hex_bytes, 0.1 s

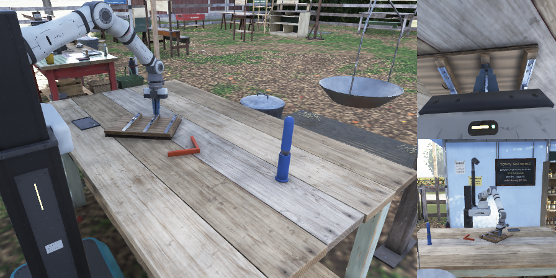R -266 522 1394, -1 99 -15, 99 0 -12, 5. Base. Camera 578, 0 44 90, 100 0 0

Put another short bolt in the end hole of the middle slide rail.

80480280C800800800F5D800800800
